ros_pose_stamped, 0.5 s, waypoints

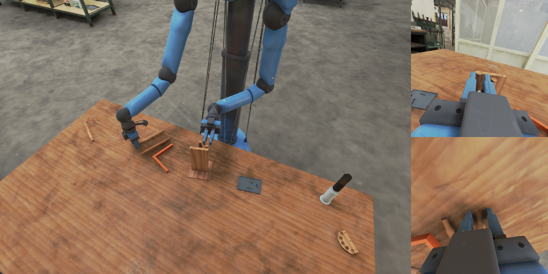R 561 -337 775, 1 1 -100, -46 -89 -1, 34. L 506 95 957, 96 26 -1, 26 -96 -2, 19. Base. Camera 1077 361 1724, -59 -28 -76, -43 90 -1
right_pose: {position: {x: 0.5608, y: -0.3365, z: 0.7751}, orientation: {x: -0.971, y: 0.238, z: -0.003, w: 0.005}}
right_gripper: {position: 0.0341}
left_pose: {position: {x: 0.5058, y: 0.0952, z: 0.9567}, orientation: {x: -0.704, y: -0.089, z: -0.697, w: 0.100}}
left_gripper: {position: 0.0188}
base: {forward: 0.0000, left: 0.0000, turn_left: 0.000}

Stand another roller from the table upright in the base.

right_pose: {position: {x: 0.5609, y: -0.3366, z: 0.7766}, orientation: {x: -0.971, y: 0.237, z: -0.003, w: 0.005}}
right_gripper: {position: 0.0001}
left_pose: {position: {x: 0.5059, y: 0.0952, z: 0.9564}, orientation: {x: -0.704, y: -0.088, z: -0.697, w: 0.101}}
base: {forward: 0.0000, left: -0.0001, turn_left: 0.000}
